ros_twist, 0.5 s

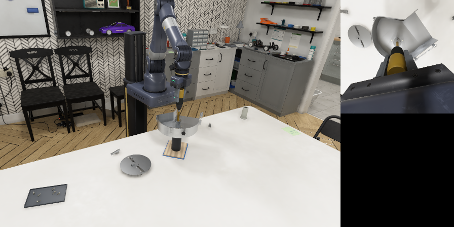R 444 -145 315, 0 0 -100, -14 99 0, 36. Base. Camera 1180 -896 776, -65 61 -46, 66 75 5

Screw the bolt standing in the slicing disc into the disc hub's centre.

twist: {linear: {x: -0.001, y: 0.003, z: -0.008}, angular: {x: 0.00, y: 0.00, z: 0.00}}
gripper: {position: 0.000}
cmd_vel: {linear: {x: 0.000, y: 0.000}, angular: {z: 0.000}}
